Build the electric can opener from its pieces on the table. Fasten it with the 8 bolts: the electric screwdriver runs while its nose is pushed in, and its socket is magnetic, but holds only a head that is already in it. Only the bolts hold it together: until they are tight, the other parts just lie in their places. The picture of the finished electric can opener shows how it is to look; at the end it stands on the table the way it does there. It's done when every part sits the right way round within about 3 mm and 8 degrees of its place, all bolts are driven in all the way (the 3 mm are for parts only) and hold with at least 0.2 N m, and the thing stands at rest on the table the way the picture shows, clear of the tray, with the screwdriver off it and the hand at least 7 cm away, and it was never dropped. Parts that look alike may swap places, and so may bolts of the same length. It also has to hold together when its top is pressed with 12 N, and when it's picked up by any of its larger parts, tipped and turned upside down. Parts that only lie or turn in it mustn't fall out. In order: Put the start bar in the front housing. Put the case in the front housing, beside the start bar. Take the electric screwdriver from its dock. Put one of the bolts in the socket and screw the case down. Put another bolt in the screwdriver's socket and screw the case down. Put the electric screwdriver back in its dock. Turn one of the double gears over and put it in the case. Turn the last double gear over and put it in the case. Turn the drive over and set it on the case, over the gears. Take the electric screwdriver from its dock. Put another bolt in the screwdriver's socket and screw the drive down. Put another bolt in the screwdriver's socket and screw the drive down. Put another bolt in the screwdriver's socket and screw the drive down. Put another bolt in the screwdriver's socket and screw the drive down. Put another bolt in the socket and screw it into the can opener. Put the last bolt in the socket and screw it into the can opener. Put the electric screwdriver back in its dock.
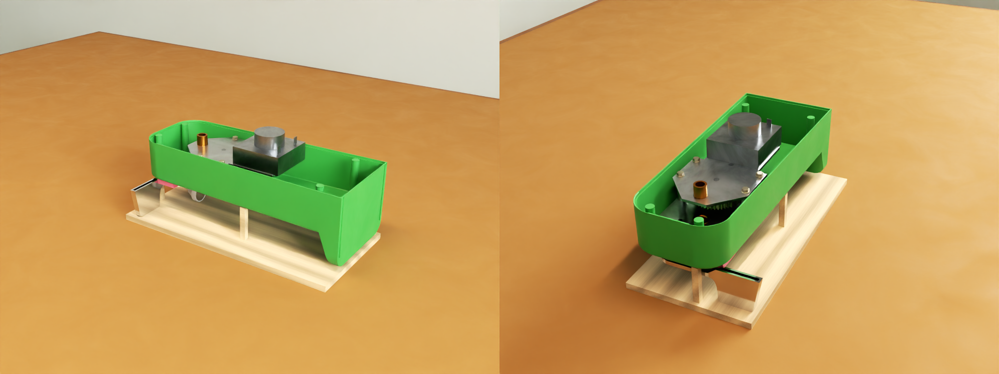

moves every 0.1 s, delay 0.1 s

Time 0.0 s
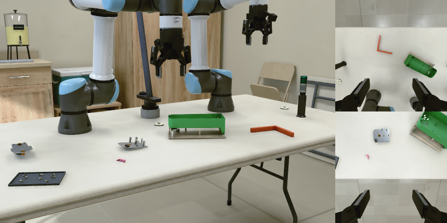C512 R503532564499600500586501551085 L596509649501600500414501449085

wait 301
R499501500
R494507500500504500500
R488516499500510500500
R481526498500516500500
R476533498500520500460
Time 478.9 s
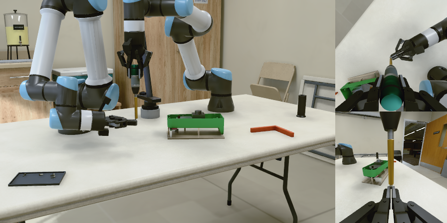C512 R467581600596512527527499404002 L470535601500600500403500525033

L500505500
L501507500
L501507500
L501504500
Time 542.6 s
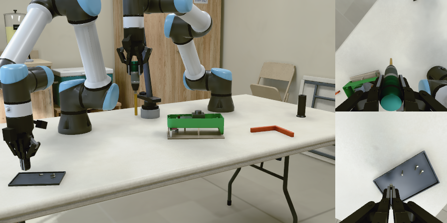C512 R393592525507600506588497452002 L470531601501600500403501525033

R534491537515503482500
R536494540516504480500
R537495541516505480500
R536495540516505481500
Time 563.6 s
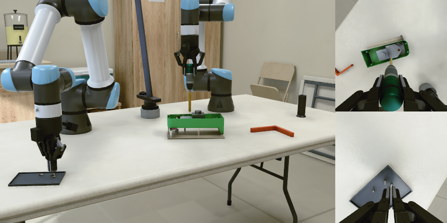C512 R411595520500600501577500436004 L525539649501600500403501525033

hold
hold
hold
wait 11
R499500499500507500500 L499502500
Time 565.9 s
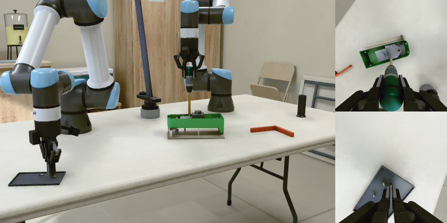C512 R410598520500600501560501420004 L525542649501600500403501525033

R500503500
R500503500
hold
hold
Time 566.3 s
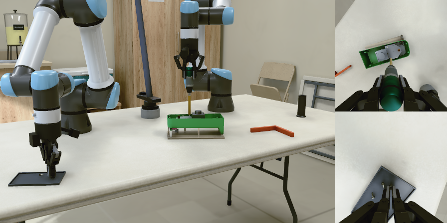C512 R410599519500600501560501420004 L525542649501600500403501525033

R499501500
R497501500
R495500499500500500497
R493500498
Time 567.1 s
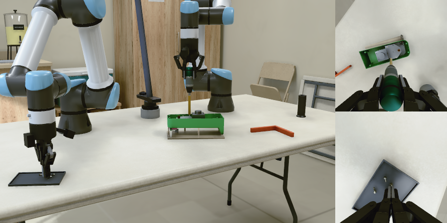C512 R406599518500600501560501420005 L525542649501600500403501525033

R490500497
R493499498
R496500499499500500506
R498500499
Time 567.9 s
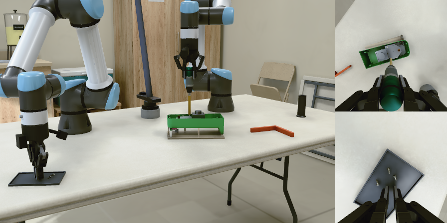C512 R402599517500600500560500420010 L525542649501600500403501525033

R497492498
R497493498
R498496498
R499498499
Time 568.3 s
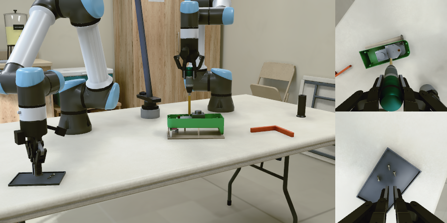C512 R401596516500600500560500420010 L525542649501600500403501525033

hold
hold
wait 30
R503500500500496500500 L500501500
R508500501500491500500 L500503500
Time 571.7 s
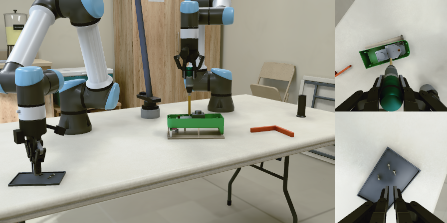C512 R401596516500600500561500421010 L525542649501600500403501525033

R511500502500487500500 L500504500
R512500503500485500500 L500504500
R511500503500486500500 L500505500
R509500502500490500500 L500506500
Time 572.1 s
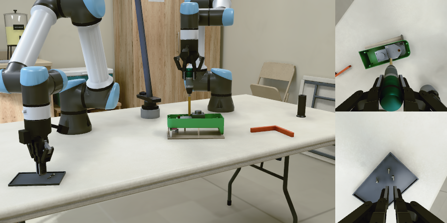C512 R405596517500600500575500434010 L525544649501600500403501525033

R504500501500495500500
hold
R500500500 L500504500
hold
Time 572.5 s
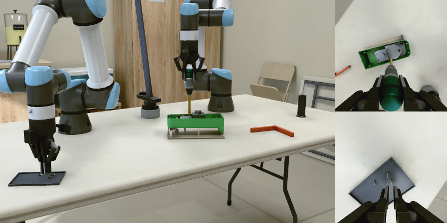C512 R407596517500600500580500440010 L525544649501600500403501525033

L500504501
L500504501
hold
L500505500
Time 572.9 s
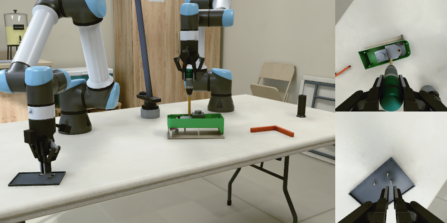C512 R407596517500600500580500440010 L525544649501600500403501525033

hold
hold
hold
hold
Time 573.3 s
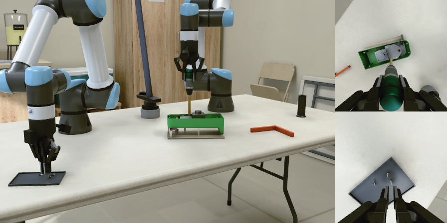C512 R407596517500600500580500439010 L525544649501600500403501525033

hold
L500505501
hold
hold
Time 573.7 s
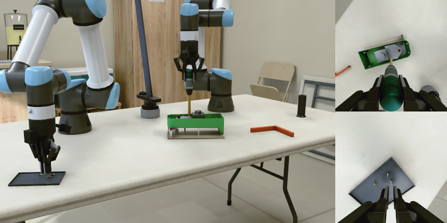C512 R407596517500600500580500439010 L525545649501600500403501525033

hold
hold
hold
L500505500
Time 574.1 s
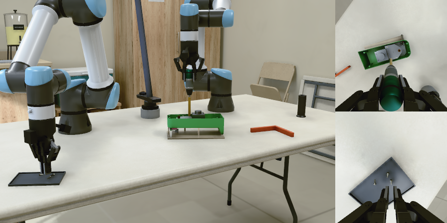C512 R407596517500600500580500439010 L525545649501600500403501525033

hold
hold
hold
hold
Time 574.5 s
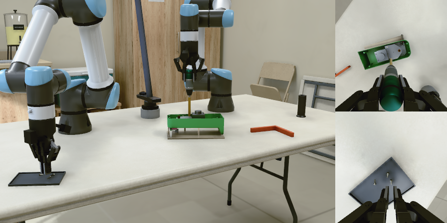C512 R407596517500600500580500439010 L525545649501600500403501525033

hold
hold
hold
hold
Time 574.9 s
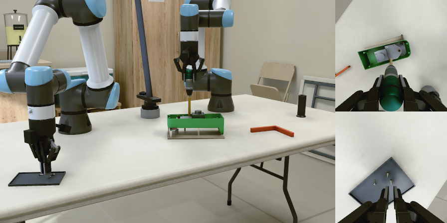C512 R407596517500600500580500439010 L525545649501600500403501524033

hold
hold
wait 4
L500501501
L500498501
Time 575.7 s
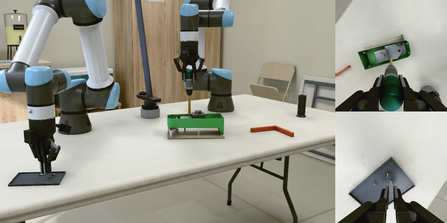C512 R407596517500600500580500439010 L525545649501600500403501525033

L500498501
L500500501
hold
hold
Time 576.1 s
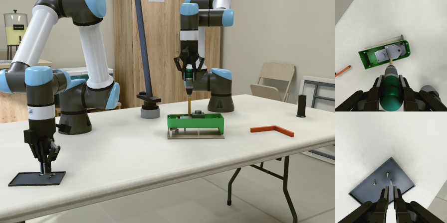C512 R407596517500600500580500439010 L525544649501600499403501525033

hold
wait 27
R500501500
R500504500500499500500 L500498500
R500508499501498500500 L500495500
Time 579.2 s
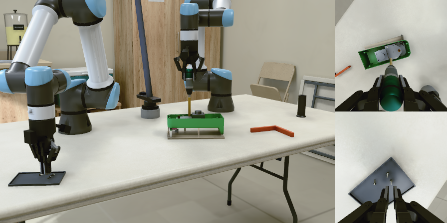C512 R407596517500600500580500440010 L525544649501600499403501525033

R500509499 L500488500
R500507500 L499480500
R500505500 L495470495
R500504500499500500503 L489465490
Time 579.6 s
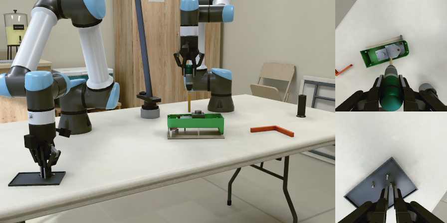C512 R407600517500600501581501441010 L524536649501600500403501525033

R500503500500500500503 L479473481
R500501500500500500496 L470488474
L466497470
R501500501 L465498469
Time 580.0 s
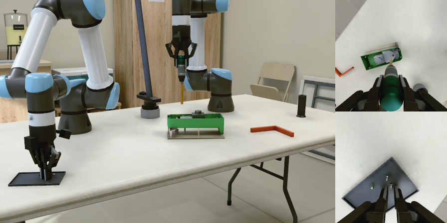C512 R407600517500600500581500441005 L512529638502600500403502525033

L465498470
R501500501 L464497469499500501500
R501500501 L465498469
R501501501 L465498470
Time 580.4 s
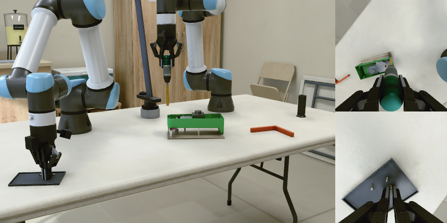C512 R407600518500600500581500441006 L497528625501600500403501525033

L465498470
L465498469
L466498470499500501500
L467499471
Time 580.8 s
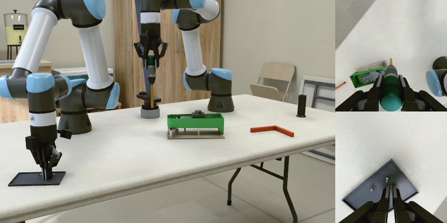C512 R408601518500600500581500441005 L482527612501600499403501525033

L470501473
L474504477
L483508485
L492513493
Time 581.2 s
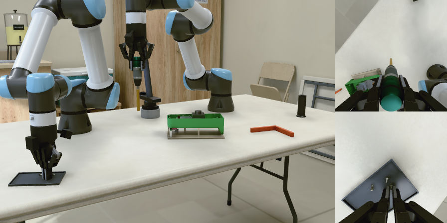C512 R408601518500600500581500441005 L471529602501600499403501525033

L498509498
hold
hold
L500499500
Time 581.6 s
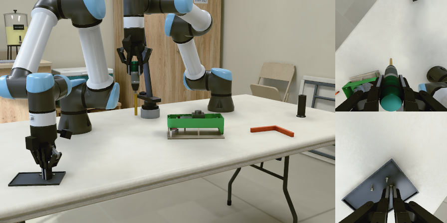C512 R408601518500600500581500441005 L470532601501600499403501525033

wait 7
R500500500500500500495
hold
hold
hold
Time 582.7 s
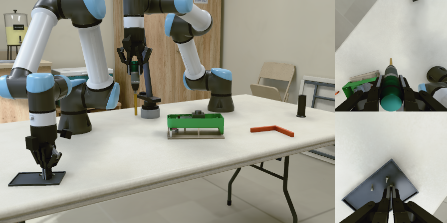C512 R408601518500600500581500441002 L470531601501600499403501525033

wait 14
R500499500
R500490500
R502481502501500499500
R509477513506500495500
R517481526511500490500
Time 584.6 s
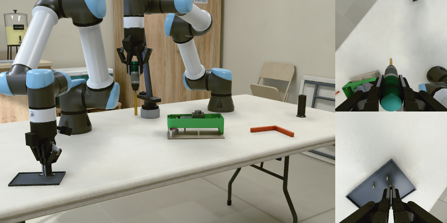C512 R408595519501600502581500441002 L470531601501600499403501525033

R523486537515500485500
R526492544518501481500
R528495546519503479500
R530495547519504479500
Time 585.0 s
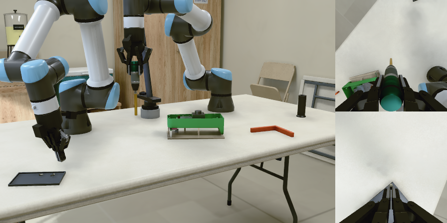C512 R418590535523595523579495440002 L470532601501600499403501525033

R530495546518505479500
R530495546518506479500
R531494547517508479500
R531493547516510479500
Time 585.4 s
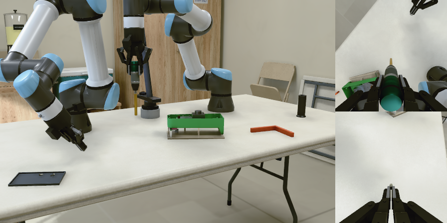C512 R431588556551575542572489431002 L470531601500600499403501525033

R530493546516511480500
R529493546516512480500
R529493545515513481500
R528493543514515482500
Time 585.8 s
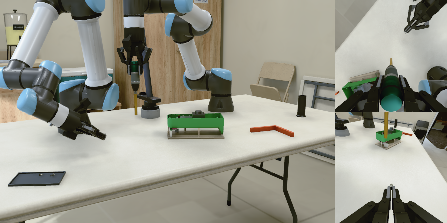C512 R444585576577546545556488418002 L470532601500600499403501525033

R528492543514516483500
R528492543514516484500
R529493535511512488500
R530495527508509492500
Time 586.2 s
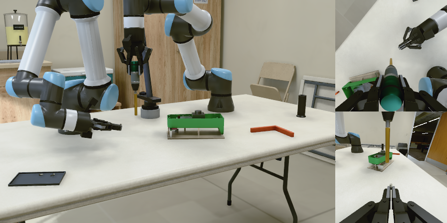C512 R456582595593518532533495406002 L470532601500600499403501525033

R526496517
R520497509502502499500
R511498504
R504499501
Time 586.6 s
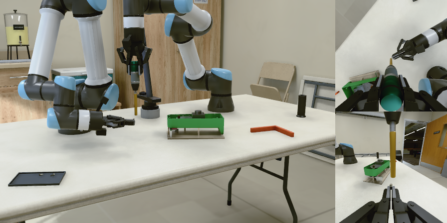C512 R466580601596511527527500404002 L470532601501600499403501525033

hold
hold
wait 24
L500500501
L499501502
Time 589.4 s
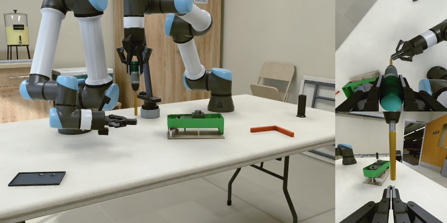C512 R467580601596511527527500404002 L470532602501600499403501525033

L499501503
hold
L500500501
hold
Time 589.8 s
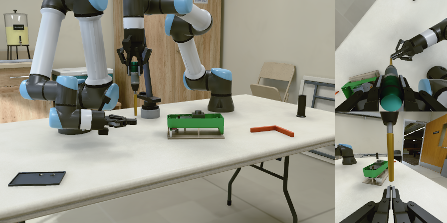C512 R467580601596511527527500404002 L470532602501600499403501525033

hold
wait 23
L500501500
L500503500
L500504500
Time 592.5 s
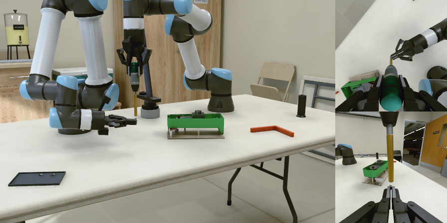C512 R467580601596511527527500404002 L470533602501600499403501525033

L500503500
L500503500
L500502500
L500502500
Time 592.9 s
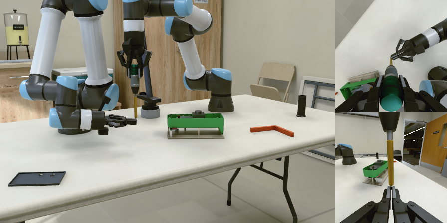C512 R467580601596511527527500404002 L470535602501600499403501525033

L500503500
L500505500
L500506500
L500504500
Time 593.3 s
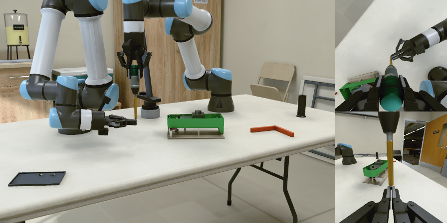C512 R467581601596512527527500404002 L470536602500600499403501525033

L500500500
hold
L500501500
hold
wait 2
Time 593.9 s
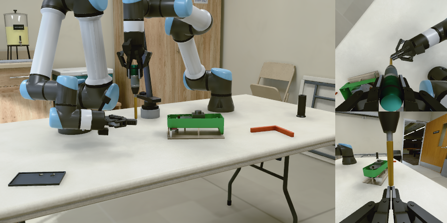C512 R467580601596512527527500404002 L470535602500600499403501525033

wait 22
L500500500
L500497500
L500495500
L500493500
L500493500
L500494500
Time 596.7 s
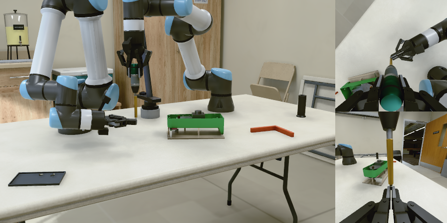C512 R467580601596511527527500404002 L470533602501600499403501525033

hold
hold
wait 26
L500501500
L500504500
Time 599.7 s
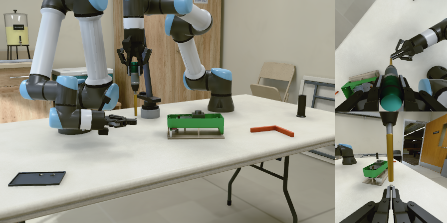C512 R467580601596511527527500404002 L470532602501600499403501525033

L500504500
L500503500
L500502500
L500502500
